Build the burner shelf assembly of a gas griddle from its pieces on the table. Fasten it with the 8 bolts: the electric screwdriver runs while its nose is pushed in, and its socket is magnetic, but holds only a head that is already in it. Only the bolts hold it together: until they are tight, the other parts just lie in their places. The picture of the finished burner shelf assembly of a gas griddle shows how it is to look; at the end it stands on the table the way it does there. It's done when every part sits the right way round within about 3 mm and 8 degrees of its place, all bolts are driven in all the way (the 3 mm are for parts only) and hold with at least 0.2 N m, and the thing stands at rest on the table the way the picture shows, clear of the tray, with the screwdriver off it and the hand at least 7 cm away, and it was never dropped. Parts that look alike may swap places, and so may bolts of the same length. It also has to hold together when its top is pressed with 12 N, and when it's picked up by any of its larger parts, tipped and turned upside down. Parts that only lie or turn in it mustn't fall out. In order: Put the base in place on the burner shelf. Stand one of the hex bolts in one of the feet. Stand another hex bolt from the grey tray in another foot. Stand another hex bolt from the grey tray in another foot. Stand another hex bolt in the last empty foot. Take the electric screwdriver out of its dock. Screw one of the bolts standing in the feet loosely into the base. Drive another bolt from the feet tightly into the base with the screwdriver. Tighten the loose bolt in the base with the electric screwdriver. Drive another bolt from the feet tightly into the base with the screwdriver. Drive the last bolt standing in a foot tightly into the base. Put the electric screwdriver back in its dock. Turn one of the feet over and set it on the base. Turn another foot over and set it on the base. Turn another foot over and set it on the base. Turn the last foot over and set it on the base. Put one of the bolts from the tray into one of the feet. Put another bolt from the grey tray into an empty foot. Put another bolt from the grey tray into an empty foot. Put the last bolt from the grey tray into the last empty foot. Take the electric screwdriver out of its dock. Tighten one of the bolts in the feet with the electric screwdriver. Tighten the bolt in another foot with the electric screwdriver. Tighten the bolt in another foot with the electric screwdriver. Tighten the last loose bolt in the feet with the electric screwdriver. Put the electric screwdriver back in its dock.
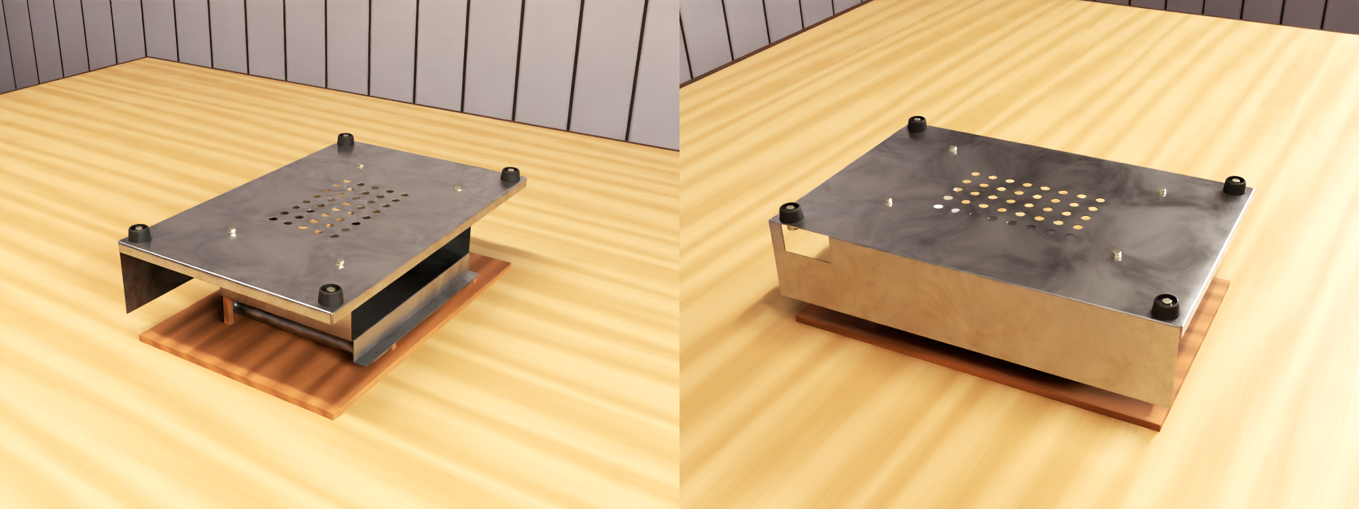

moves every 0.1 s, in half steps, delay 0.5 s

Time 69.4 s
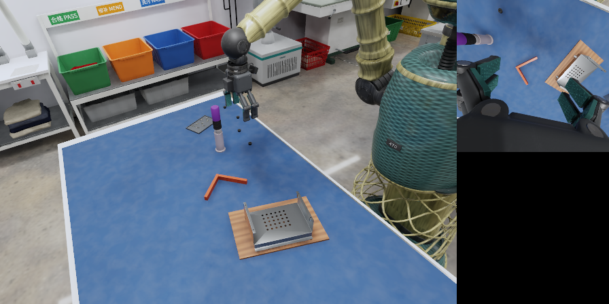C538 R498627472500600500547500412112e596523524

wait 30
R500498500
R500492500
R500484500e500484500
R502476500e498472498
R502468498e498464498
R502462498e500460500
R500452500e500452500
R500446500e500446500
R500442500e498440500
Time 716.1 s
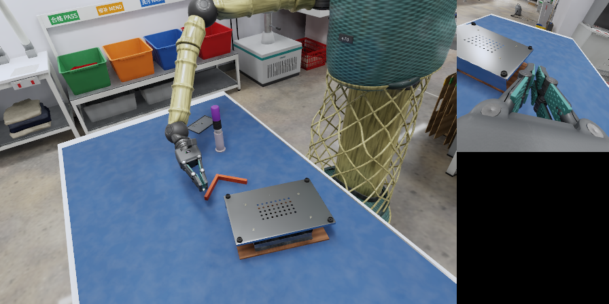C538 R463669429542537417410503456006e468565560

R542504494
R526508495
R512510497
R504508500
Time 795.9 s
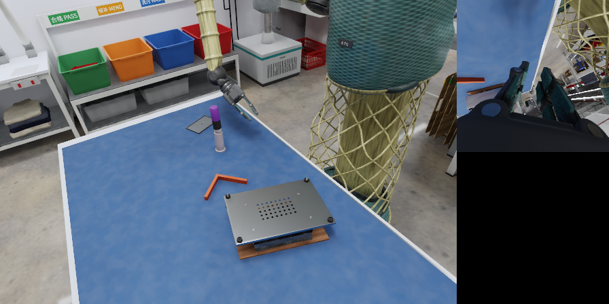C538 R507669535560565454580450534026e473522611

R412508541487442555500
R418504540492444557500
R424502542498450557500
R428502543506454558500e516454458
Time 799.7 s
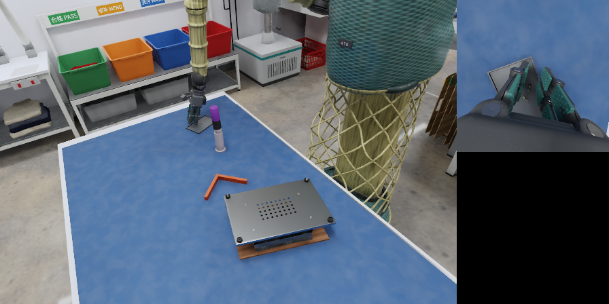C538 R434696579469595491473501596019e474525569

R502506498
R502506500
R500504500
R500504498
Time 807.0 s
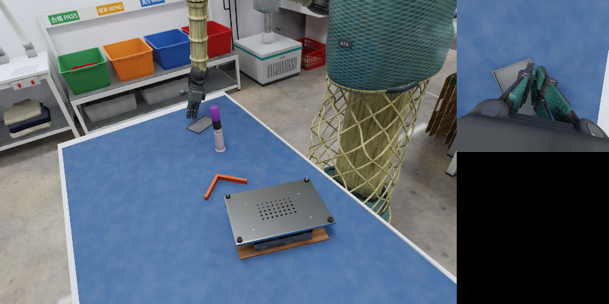C538 R433687579468594491473500596006e477519568

R504398500490530497500
R515400488487540495500
R527408471483550496500
R545426451479562494500
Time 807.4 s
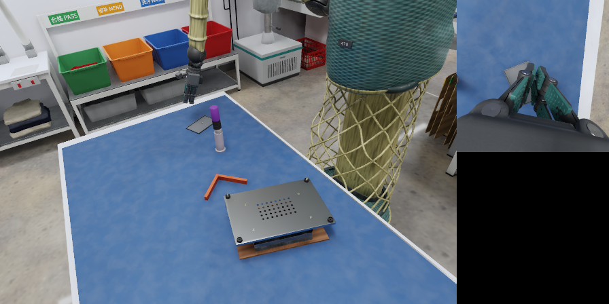C538 R433665579468595492477501597006e486498579

R558446440477572492500
R566466435475578492500
R570482433473582491500
R572488431471582491500
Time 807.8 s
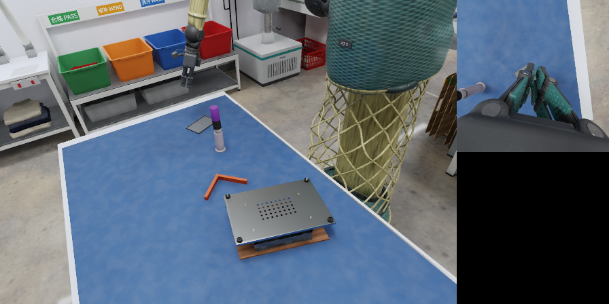C538 R437640577468594491508512599006e503476593

R571488429471580493500
R573488428473578493500
R575490424473578493500
R573490425473574491500
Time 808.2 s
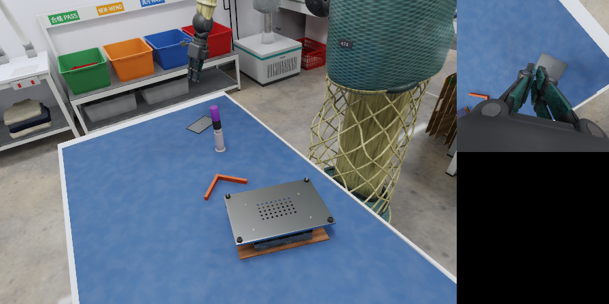C538 R449632565468595492555525580006e513468583

R573492425473572491500
R571492425471570491500
R569492421467570489500e522488498
R567492421462568486500
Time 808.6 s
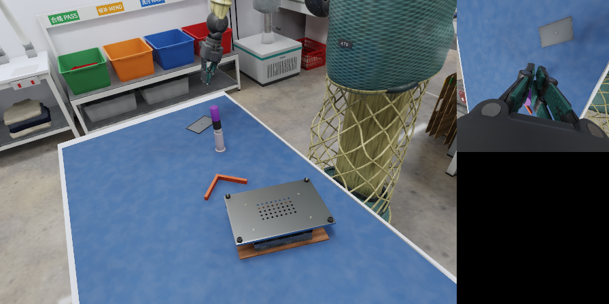C538 R464630549468594492591533527006e524464568

R565492421458564484500
R561492422454560480500
R559492422451560477500e405524614
R558492420451558475500e401540602
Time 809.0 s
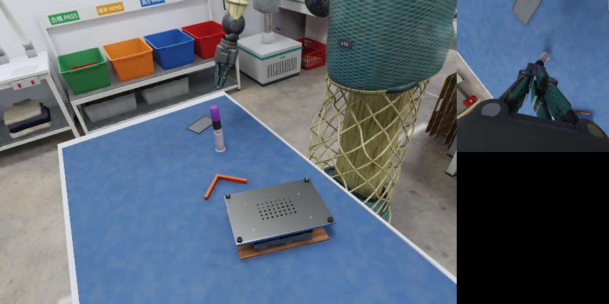C538 R480628532469594489591527468006e535461555

R558492418451558473500e396556589
R560490414451558469500
R557488410450558465500
R552490415452556462500
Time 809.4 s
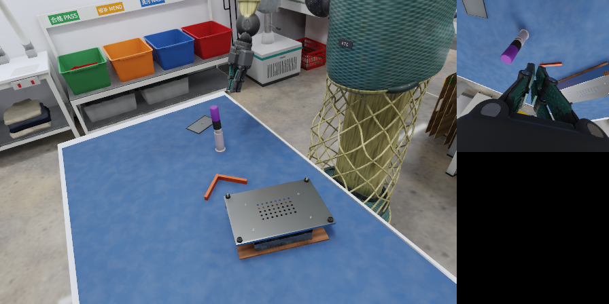C538 R495626515472593475565499424006e530460566

R548488417454554462500
R550488415456554462500
R550488415458552462500
R546488417458552462500
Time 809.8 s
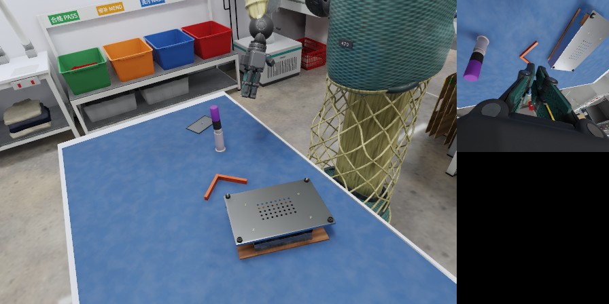C538 R508624496475586456521460411006e510471583

R544490419458552460500
R544490419456552460500
R548490415454554458500
R548488413452554457500
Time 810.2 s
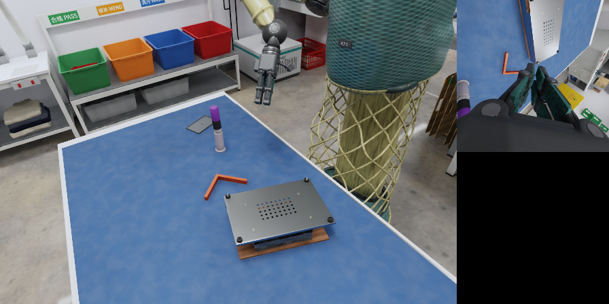C538 R519622479476577441470436429006e485498591

R546490415450552459500
R548492419448552459500
R550492421446550461500
R554500420447546469500
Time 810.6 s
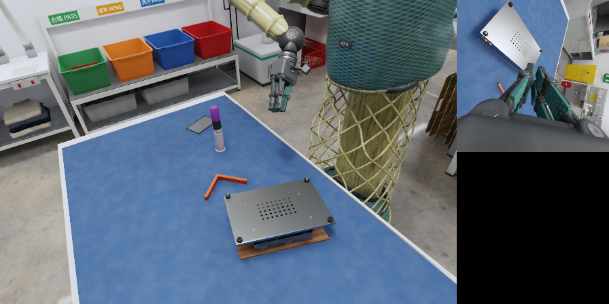C538 R530620461471565430429436470006e472524580

R556508418448542477500
R557526422450536485500
R554548432457530490500
R541570452467522495500
